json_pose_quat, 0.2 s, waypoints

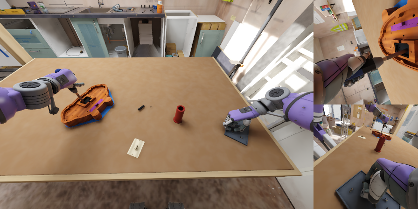R 421 -370 763, -29 6 -96, 19 98 0, 4, tips 17 33 106, 18 60 108, 6 43 74, -10 40 66. L 609 451 935, 60 72 -34, -77 64 1, 0, tips 65 -96 79, 22 -41 83, 5 -37 76, -11 -30 62. Base. Head 0 50. Camera 180 0 1251, 64 0 -77, 0 -100 0
{"right": {"position": [0.421, -0.370, 0.763], "rotation": [0.148, -0.096, -0.984, -0.013], "gripper": 0.004, "thumb": [0.017, 0.033, 0.106], "index": [0.018, 0.060, 0.108], "middle": [0.006, 0.043, 0.074], "ring": [-0.010, 0.040, 0.066]}, "left": {"position": [0.609, 0.451, 0.935], "rotation": [0.519, -0.343, 0.743, 0.248], "gripper": 0.000, "thumb": [0.065, -0.096, 0.079], "index": [0.022, -0.041, 0.083], "middle": [0.005, -0.037, 0.076], "ring": [-0.011, -0.030, 0.062]}, "base": [0.000, 0.000, 0.000], "head": [0.000, 0.871]}

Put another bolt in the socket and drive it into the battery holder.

{"right": {"position": [0.422, -0.373, 0.771], "rotation": [0.148, -0.122, -0.981, -0.017], "ring": [-0.010, 0.041, 0.066]}, "left": {"position": [0.609, 0.451, 0.936], "rotation": [0.518, -0.344, 0.744, 0.247], "thumb": [0.064, -0.096, 0.080], "index": [0.022, -0.040, 0.079], "middle": [0.005, -0.038, 0.071], "ring": [-0.011, -0.033, 0.057]}}
